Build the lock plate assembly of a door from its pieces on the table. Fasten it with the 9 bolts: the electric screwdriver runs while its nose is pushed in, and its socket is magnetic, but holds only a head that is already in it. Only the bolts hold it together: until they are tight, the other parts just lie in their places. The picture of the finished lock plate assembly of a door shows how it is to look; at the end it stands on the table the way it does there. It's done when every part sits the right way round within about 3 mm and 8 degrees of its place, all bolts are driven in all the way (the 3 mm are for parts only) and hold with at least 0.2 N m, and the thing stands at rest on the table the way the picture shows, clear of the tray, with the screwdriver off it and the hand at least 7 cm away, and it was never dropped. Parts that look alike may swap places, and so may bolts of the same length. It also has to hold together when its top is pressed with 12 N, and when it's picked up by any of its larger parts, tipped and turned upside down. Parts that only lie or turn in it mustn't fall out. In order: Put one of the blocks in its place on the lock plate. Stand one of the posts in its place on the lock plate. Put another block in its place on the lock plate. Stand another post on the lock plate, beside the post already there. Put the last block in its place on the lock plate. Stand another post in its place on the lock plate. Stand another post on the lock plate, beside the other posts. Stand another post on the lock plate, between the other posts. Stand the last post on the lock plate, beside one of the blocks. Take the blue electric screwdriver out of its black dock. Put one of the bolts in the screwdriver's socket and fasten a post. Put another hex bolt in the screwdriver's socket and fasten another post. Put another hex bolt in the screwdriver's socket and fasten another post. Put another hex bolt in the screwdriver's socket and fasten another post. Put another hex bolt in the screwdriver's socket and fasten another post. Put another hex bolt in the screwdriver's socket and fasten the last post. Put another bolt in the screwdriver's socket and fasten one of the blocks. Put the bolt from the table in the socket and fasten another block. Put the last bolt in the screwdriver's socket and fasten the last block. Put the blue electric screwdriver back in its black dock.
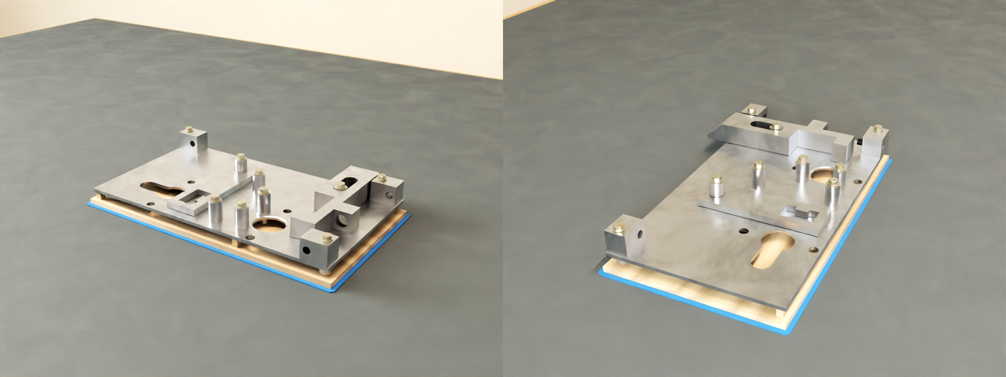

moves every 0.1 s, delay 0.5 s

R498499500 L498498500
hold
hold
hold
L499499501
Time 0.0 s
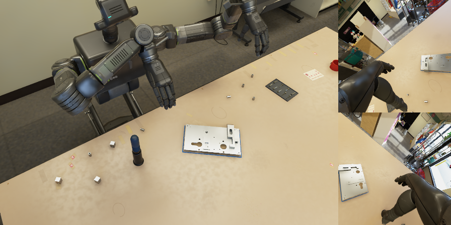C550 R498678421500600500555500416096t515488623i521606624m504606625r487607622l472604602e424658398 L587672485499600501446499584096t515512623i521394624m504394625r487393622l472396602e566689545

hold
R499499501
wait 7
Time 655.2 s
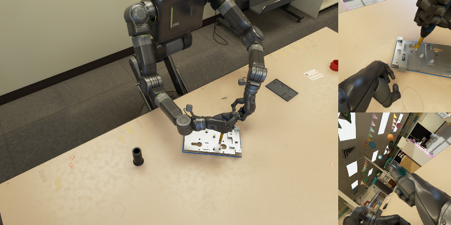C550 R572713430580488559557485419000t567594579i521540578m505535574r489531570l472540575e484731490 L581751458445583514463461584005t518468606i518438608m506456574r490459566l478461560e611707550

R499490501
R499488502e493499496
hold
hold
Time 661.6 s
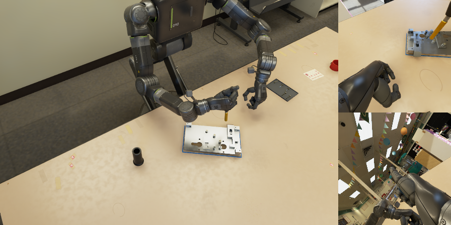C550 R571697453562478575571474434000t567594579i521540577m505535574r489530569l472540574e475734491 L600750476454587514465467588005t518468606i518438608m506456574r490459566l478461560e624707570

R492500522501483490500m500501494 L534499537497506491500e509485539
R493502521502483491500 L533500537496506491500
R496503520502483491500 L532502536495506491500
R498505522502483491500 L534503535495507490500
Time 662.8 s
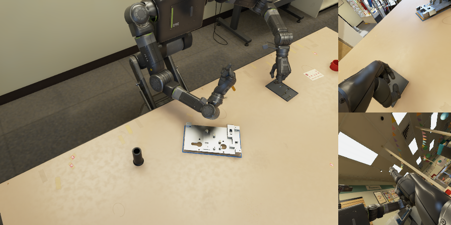C550 R564697488482460590581442491000t567594579i521539577m505535573r489530569l472540574e495732498 L647753521492600504482494598005t518468606i518438608m506456574r490459566l478461560e634691620

R499499502
hold
hold
R498498501500500499500
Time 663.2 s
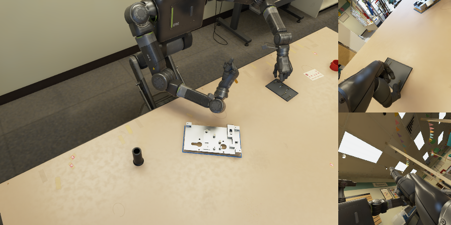C550 R567699498476459588580440494000t567594579i521539577m505535573r489530569l472540574e495733499 L652760525500600500486500599005t518468606i518438608m506456574r490459566l478461560e633691622

hold
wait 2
R499499500
hold
hold
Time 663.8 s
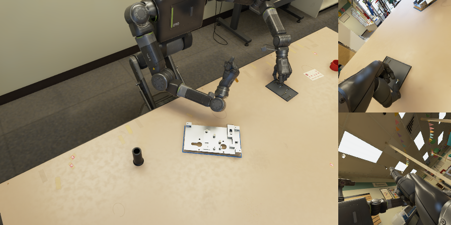C550 R567700500476459588580440494000t567594579i521539577m505535573r489530569l472540574e495733499 L652761525500600500486500599005t518468606i518438608m506456574r490459566l478461560e633692622

R498498501499500499500
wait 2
L500501500500501500500
L501504499
L501506499501501499500
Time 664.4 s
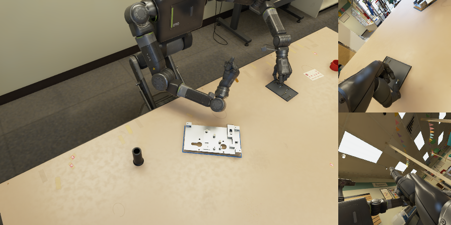C550 R568700499476459588580440494000t567594579i521539577m505535573r489530569l472540574e495733499 L652761525500600500486500599005t518468606i518438608m506456574r490459566l478461560e633692622

L500504499
L499502500500500500500
L499501500
L499502500
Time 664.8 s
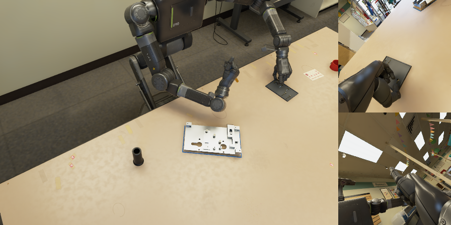C550 R567700500476460588580440494000t567594579i521539577m505535573r489530569l472540574e495733499 L653762525500600500487500599005t518468606i518438608m506456574r490459566l478461560e633692622

L499501499
L499501498
L500501498
L500501497t500501502
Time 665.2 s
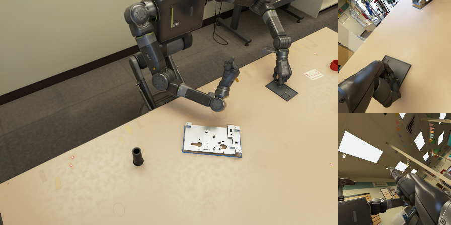C550 R567700500476460588580440494000t567594579i521539577m505535573r489530569l472540574e495733499 L653764525500600501487499599005t518468606i518438608m506456574r490459566l478461560e632693621

L501500496
L501500496
L501500496
L500500498
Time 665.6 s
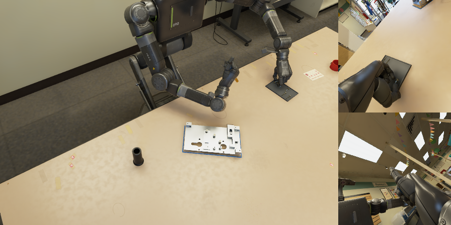C550 R567700500476460588580440494000t567594579i521539577m505535573r489530569l472540574e495733499 L653764524500600501487499599005t518467606i518438608m506456574r490459566l478461560e632694620

L499500502i499500500
L499500503t499500500i499499500
Lt499500500
hold
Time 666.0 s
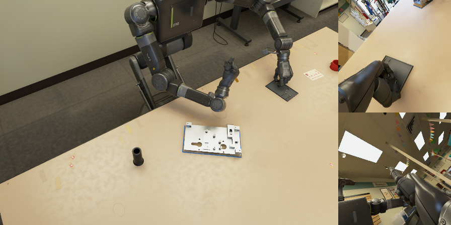C550 R567700500476460588580440494000t567594579i521539577m505535573r489530569l472540574e495733499 L654764523500600501487499599005t518468607i518439608m506456574r490459566l478461560e632695618

Lt500499500i500501500
Lt500495499i500505500
hold
Li500505500
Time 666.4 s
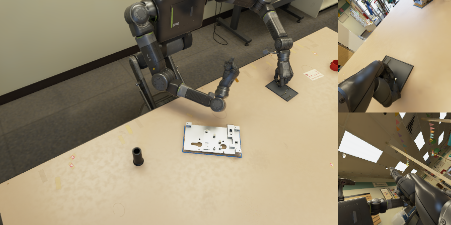C550 R567700500476460588580440494000t567594579i521539577m505535573r489530569l472540574e495733499 L654764523500600501487499599005t517467607i518438608m506456574r490459566l478461560e632695619

Lt500499500i500505500
hold
Lt500499500i500504500
Lt500498500i500504500
Lt500497500
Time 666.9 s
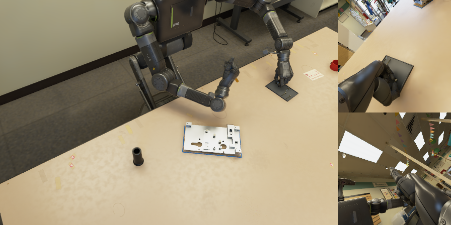C550 R567700500476460588580440494000t567594579i521539577m505535573r489530569l472540574e495733499 L654764523500600501487499599000t517463606i518443608m506456574r490459566l478461560e632695619

L499500501t500500499i500501499
Lt500499499m500500498r500500498l501499498
Lt501498499i501502499m500500497r500500497
Li500502500m500500497l501500497
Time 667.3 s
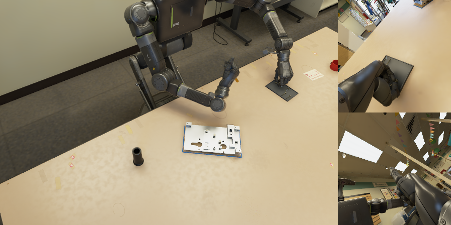C550 R567700500476460588580440494000t567594579i521539577m505535573r489530569l472540574e495733499 L654764523500600500487499599000t517462606i519446608m506456574r490459566l478461560e632695619

Lm500500497r500500497l500500498e490522502
Lm500500497l500500498
L499499501r500499498
L499497500
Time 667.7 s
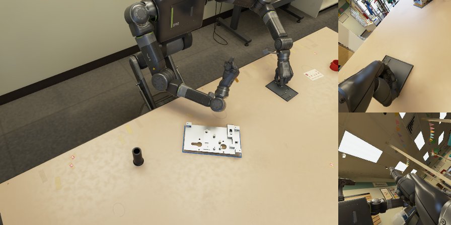C550 R567700500476460588580440494000t567594579i521539577m505535573r489530569l472540574e495733499 L654764523500600501487499599000t517462606i519447607m506456572r490459564l479460558e632695619

L499495500
L499492500
L499490500
L499489500
